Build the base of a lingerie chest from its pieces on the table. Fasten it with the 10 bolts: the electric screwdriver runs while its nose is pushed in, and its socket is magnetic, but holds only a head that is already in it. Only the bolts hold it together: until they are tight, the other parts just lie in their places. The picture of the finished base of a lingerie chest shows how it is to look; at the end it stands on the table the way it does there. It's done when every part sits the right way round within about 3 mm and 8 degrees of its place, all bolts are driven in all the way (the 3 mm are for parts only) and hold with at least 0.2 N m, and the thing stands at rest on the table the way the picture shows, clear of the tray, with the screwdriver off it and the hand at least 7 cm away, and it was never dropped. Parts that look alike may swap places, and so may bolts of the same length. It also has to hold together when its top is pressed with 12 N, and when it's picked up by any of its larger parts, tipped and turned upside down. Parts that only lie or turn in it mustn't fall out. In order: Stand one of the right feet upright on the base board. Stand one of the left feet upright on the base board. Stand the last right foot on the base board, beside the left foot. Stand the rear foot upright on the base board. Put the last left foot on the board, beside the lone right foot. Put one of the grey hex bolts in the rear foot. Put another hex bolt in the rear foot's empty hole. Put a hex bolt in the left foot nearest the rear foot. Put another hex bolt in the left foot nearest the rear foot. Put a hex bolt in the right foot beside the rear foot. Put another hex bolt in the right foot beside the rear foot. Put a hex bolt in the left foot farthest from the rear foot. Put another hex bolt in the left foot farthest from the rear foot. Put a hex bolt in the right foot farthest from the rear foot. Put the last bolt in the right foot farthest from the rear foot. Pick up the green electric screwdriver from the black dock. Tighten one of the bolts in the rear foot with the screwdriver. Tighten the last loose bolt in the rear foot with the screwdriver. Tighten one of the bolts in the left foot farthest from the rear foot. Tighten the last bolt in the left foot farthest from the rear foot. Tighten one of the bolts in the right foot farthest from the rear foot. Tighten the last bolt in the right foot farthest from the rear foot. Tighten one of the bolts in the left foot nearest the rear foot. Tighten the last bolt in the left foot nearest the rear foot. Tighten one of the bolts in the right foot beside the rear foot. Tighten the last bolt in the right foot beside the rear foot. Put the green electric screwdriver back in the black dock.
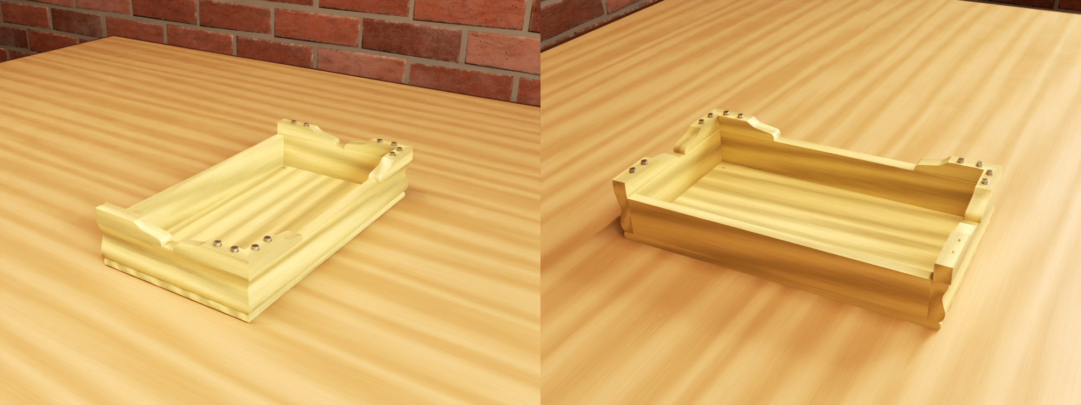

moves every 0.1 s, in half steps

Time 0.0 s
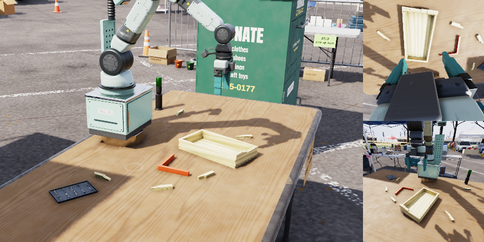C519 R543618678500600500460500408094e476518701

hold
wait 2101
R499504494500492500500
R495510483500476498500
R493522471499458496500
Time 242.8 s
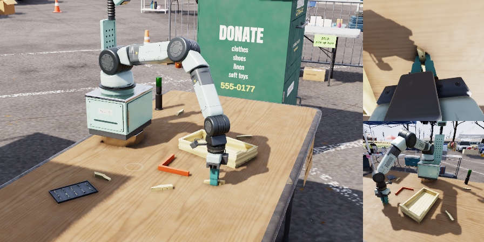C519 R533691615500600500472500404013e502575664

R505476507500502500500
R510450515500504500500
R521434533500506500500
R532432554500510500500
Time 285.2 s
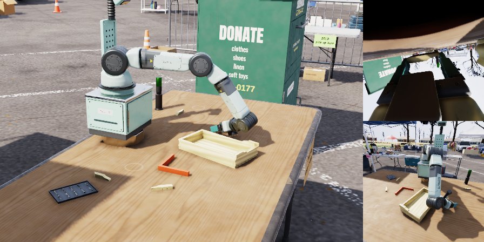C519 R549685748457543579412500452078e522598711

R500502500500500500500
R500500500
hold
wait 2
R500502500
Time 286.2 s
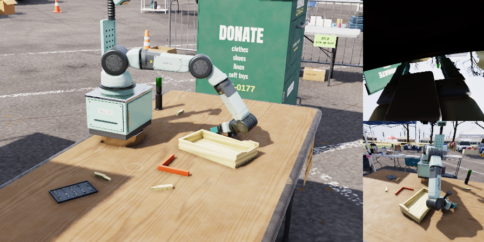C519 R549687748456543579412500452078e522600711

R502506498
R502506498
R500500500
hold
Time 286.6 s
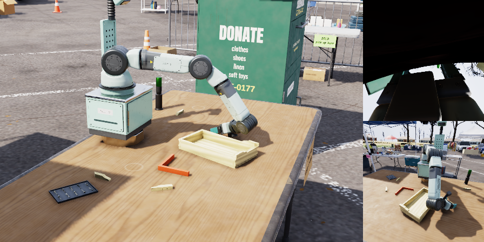C519 R549687748456543579412500452078e522600711

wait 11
R500500500500500500516
hold
hold
hold
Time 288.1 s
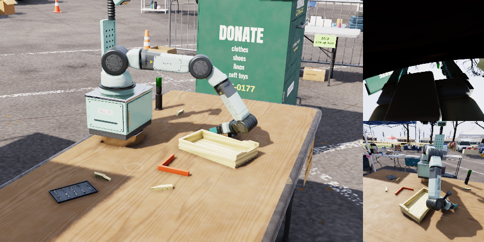C519 R549687748456544579412500452088e522600711

hold
hold
R500496500498496498500
R498480498491486495500
R496470499484474490500
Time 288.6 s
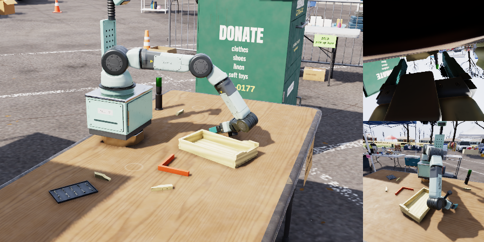C519 R549685748454546576415500448094e522598713

R493474497479462483500
R491484495474452478500
R493490493476450473500
R497496492477450471500
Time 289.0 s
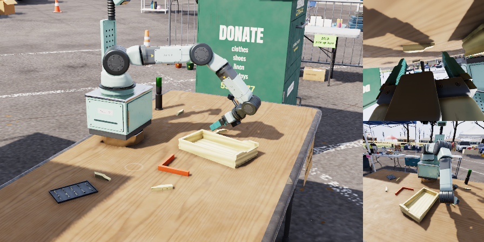C519 R547681747442566549436501423094e522588725

R497498492479448469500
R499500494483448468500
R501500496487448468500
R504502497489450465500
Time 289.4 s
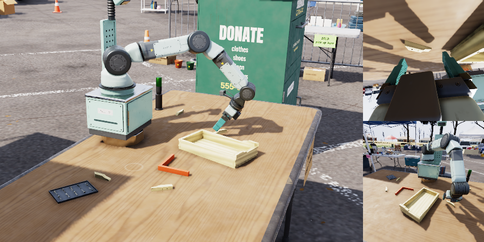C519 R547681745448583517470501405094e518577738

R506504499493450465500
R506504499497448464500e469448547
R506506499500448464500
R505506503502448463500
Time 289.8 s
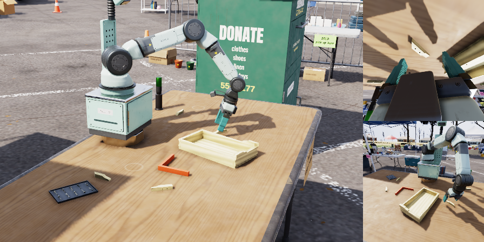C519 R548683745470595498509501400094e512566747

R505508505506450463500
R505508507509454466500
R507510505510460472500
R505512503509470480500
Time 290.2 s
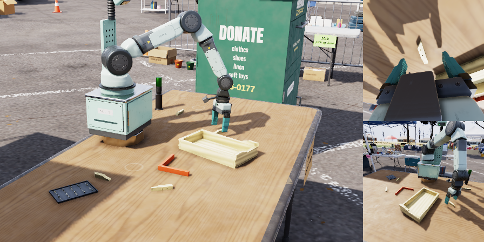C519 R549685746495600498543500410094e508557746

R502508502504486489500
hold
R500500500500500500500
hold
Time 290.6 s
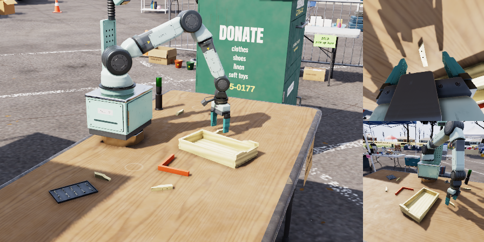C519 R550686746500600500549500413094e509556744

hold
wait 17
R500500500500500500460
R500502502500500500460
R502508502500500500460
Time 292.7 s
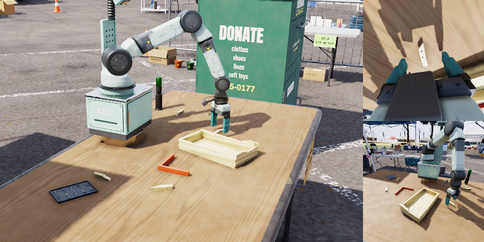C519 R550686746500600500549500413085e509556744

R502510500500500500460
R502510500500500500460
R500512502500500500472
R500512502
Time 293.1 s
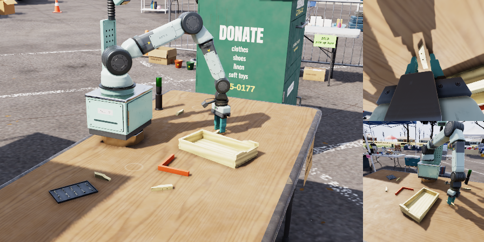C519 R550688746500600500549500413028e510559744

R500512500
R500510500
R500510500
R500510500
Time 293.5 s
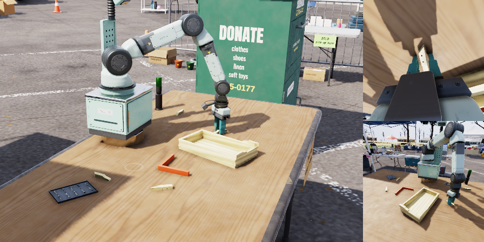C519 R550691747500600500549500413028e511561744

R500508500
R500500500
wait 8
R500500500500500500472
hold
hold
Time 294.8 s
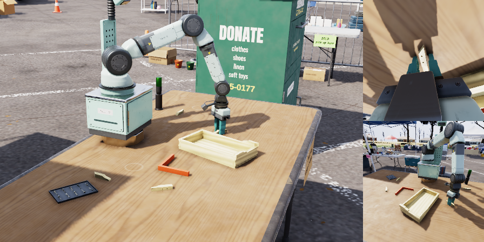C519 R550691747500600500549500413026e511561744

hold
hold
hold
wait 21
R500492498500494500500
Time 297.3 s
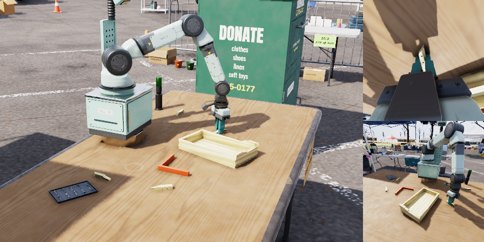C519 R550691747500600500549500413013e511561744

R497472492500482500500
R492456485500468500500
R485456478500452500500
R480462475500442502500
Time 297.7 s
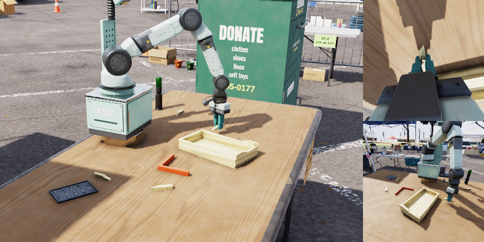C519 R548682743500600500572500430013e509553739

R480468473500440502500
R481474470500438500500
R482478472500438500500
R482480472500438500500
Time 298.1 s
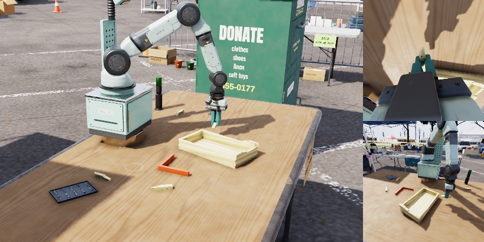C519 R543677737500600500596500471013e507546730

R482482472500438500500
R481486470500438502500
R484488472500440502500
R482488472500438500500
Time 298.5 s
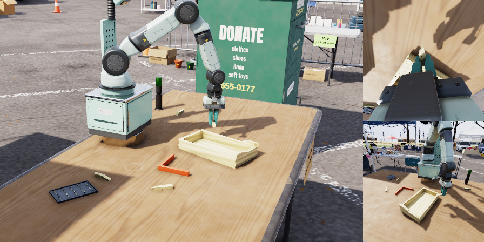C519 R539674731499600500599501517013e505542721

R482490472500438500500
R482492472500438500500
R481496470500438500500
R484500472500442500500
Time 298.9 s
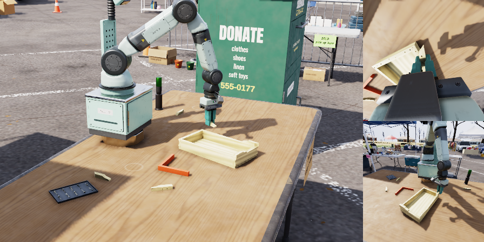C519 R535672725500600500580500560013e503540713

R485508478500450500500
R490510485500466500500
R495506493500482500500
hold
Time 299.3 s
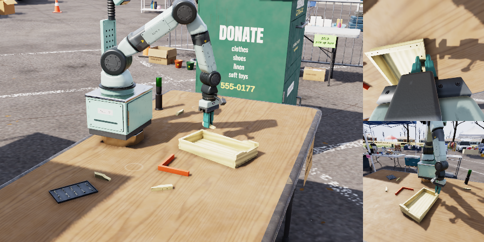C519 R533674722500600500565500576013e503541708

hold
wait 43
R500502500
R500508500
R500514502
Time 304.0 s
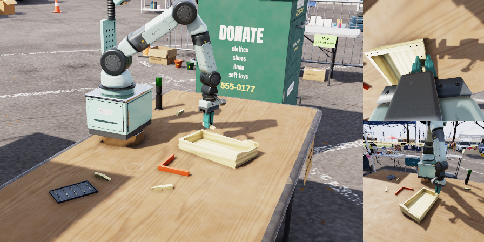C519 R534674722500600500566500575013e503541708

R500516502
R500516500
R500512500
R498508500
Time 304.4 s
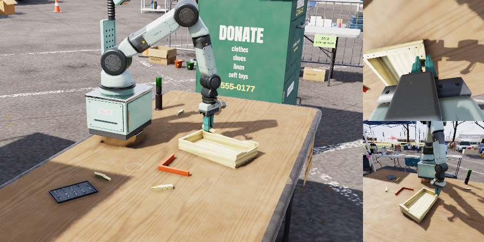C519 R534678722500600500566500575013e505544709

R500506500
R500506500
R500504500
R500504500
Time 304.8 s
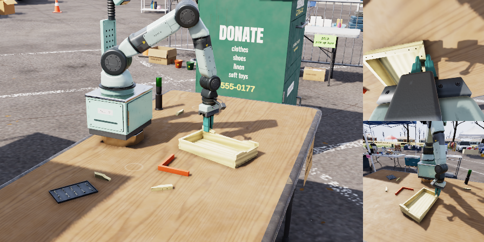C519 R534679722500600500566500575013e506544710

hold
R500502500
R500504500
R500506500
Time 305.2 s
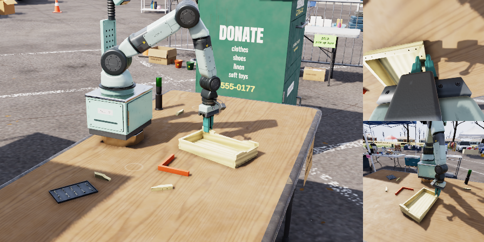C519 R533679722500600500566500575013e506545710

hold
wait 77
R500504500502502500515
R500504500502502500510
R500504498500500500500
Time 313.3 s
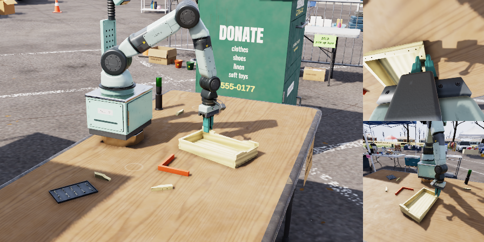C519 R533680722500600500566500575013e506545710

hold
R500500500
R500492500
R500484500e490486503
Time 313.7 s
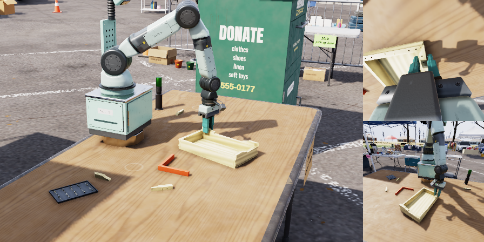C519 R533679722500600500566500575023e506545710

R500474500
R499468504500502500500
R491472524500510500500
R483482547500520500500
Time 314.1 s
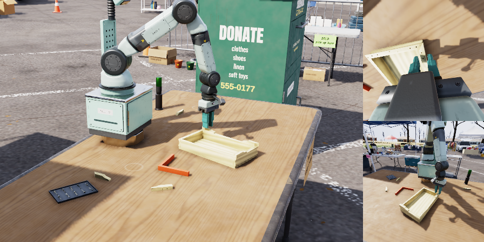C519 R533673724500600500568500573023e503540711

R475492573500530500500
R469500590500538500540
R466502598500540500540
R464502597500540500540
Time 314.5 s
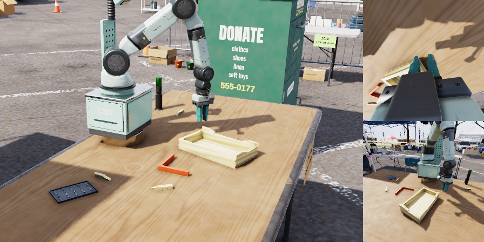C519 R527673740500600500583500556023e501538729

R464506597500540500540
R464510597500542500540
R466510596500542500539
R468510596500540500500
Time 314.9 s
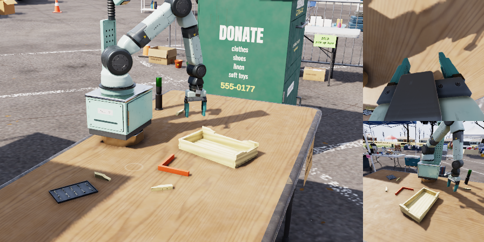C519 R519674763500600500597500523084e495539748

R468510596500540500500
R468508594500540500500
R466508596502540500500
R466510594502540500500
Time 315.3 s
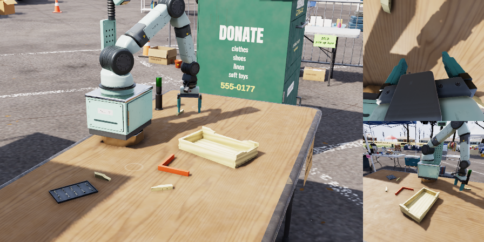C519 R512676784500600500600500493094e488542765

R466512594500540502500
R468514596500540502500
R468518594500540500500
R469522590500538500500e447538565
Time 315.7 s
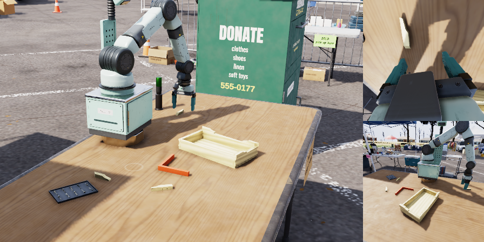C519 R505680805499600499593500462094e478549780

R475524575500530500500
R480526556502522500500
R488518530502512498500
hold
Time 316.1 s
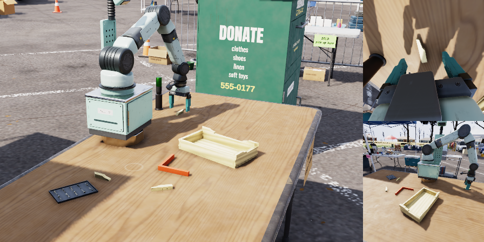C519 R501685818500600500585500447094e471556789

R500500502500500500500
hold
hold
hold
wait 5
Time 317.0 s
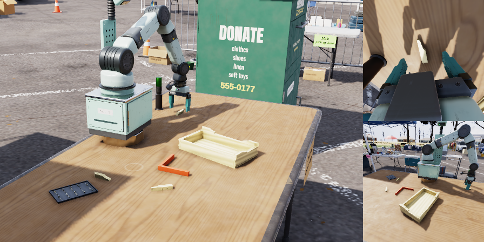C519 R501685818500600500585500447094e471556789

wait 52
R500502500500500500460
R500506500500500500460
R500510500500500500460
R500512500500500500460
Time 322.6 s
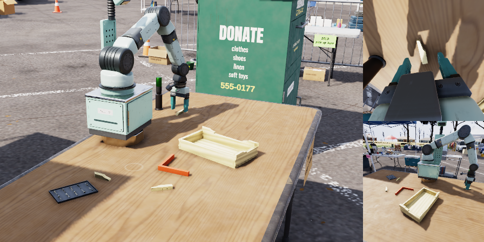C519 R501686818500600499585500447065e471557790

R498512502500500500460
R498512502500500500471
R498512500
R500512498
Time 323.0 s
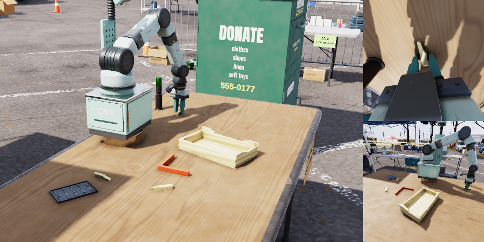C519 R501689818500600499585500447028e472559790

R500512498
R500510500
R500510502
R502510502
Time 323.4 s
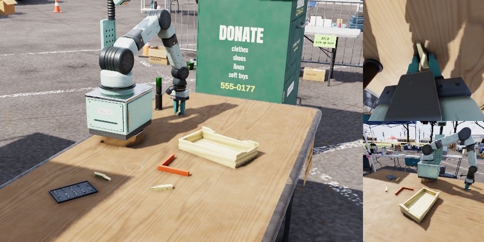C519 R501691818500600499585500447028e472561791

R502510500
R500500500
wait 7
R500500500500500500472
hold
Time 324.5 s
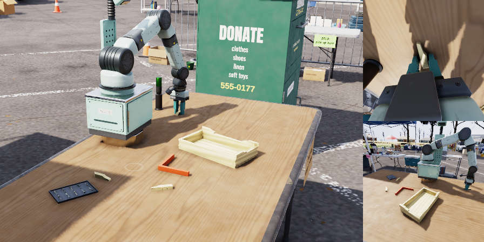C519 R501691818500600499585500447028e473561791

R502500500
hold
hold
hold
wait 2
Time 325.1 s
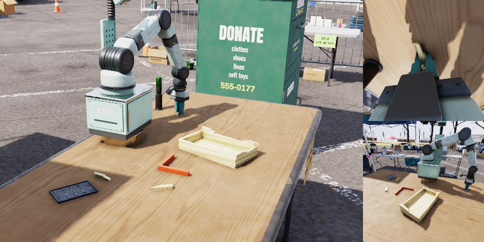C519 R501691818500600499585500447016e473561791

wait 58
R500496498
R505474491500504500500
R513448482500508500500
R528438459500514500500
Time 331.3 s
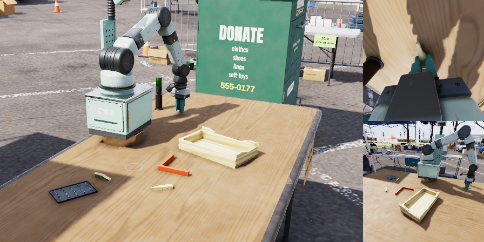C519 R502687817500600500584500445016e472556788

R539442439500522500500
R545454424500528500500
R548464416500530500500
R545474412500530502500
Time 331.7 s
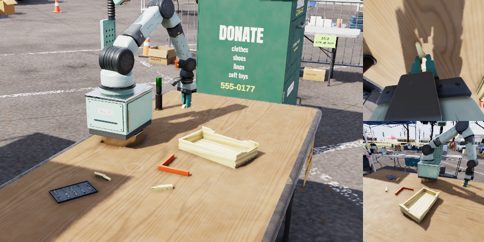C519 R511675800500600500571500429016e477545778

R541480409500532502500
R536482405498532500500
R535484400498532500500
R529486398500532500500
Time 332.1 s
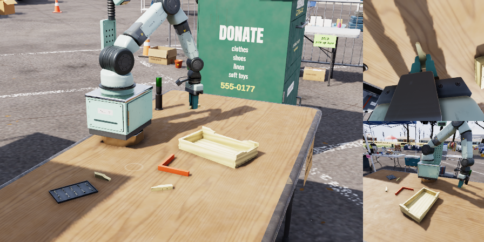C519 R519671780499600500551500414016e484540766

R523486399500532500500
R519490400498532500500
R517494398498532500500
R512496395500534500500e522488444
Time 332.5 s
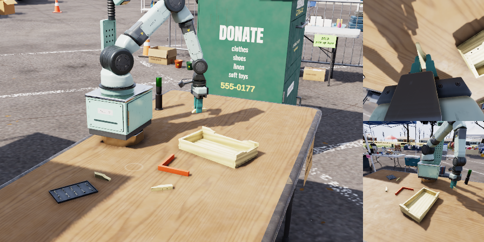C519 R524668757499600500529500404016e490536753

R506496396500534500500
R502498396500532500500
R496500395500532500500
R492498396498534500500
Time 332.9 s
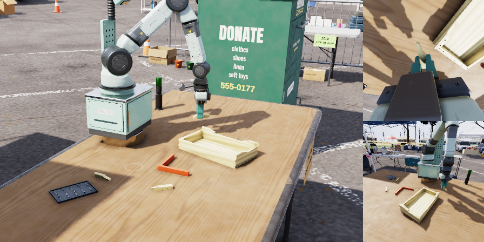C519 R524668735499600501505501400016e494533739

R490498394498534500500
R486500395500534500500
R483502399500534500500
R479504400500534500500
